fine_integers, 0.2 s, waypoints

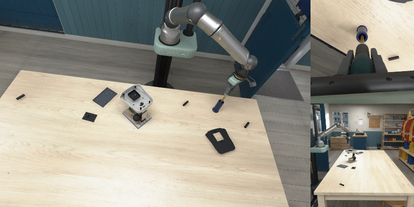R 495 383 990, 0 0 -100, 63 -77 0, 34. Base. Camera 1214 -102 1788, -57 4 -82, -7 99 9
49470,38326,99006,29538,10565,-20,3436,0,0,0

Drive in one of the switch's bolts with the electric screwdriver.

49379,38358,103180,29610,10411,17,2438,-8,-31,-1
